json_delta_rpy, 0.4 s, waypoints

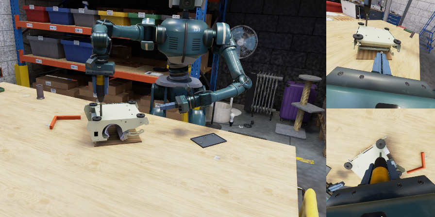R 587 -376 240, 0 -1 -100, -1 -100 1, 35. L 460 -110 134, 7 -97 -22, -100 -8 1, 2. Base. Camera 1680 -133 579, -94 2 -35, 0 100 6

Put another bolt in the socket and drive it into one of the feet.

{"right": {"position": {"x": 0.0, "y": -0.1, "z": -7.1}, "rotation": {"roll": 0.3, "pitch": 0.0, "yaw": 0.0}, "grip": 0.00}, "left": {"position": {"x": 2.0, "y": -8.0, "z": 0.0}, "rotation": {"roll": 0.0, "pitch": 0.0, "yaw": 0.1}, "grip": 0.00}}
